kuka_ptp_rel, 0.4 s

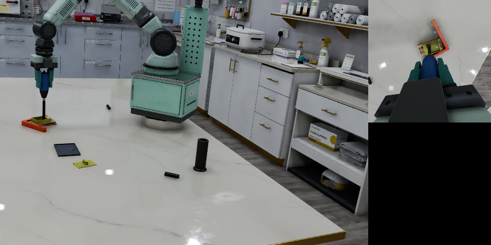R joints 65 44 24 100 -25 41 -87, 336 -401 177, 0 0 -100, 86 -51 0, 37. Camera 1778 732 598, -90 -32 -29, -36 93 10

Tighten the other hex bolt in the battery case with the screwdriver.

PTP_REL {A1 -0.34, A2 0.51, A3 -0.28, A4 -0.02, A5 -0.22, A6 -0.49, A7 0.30}
GRIP(0.3)
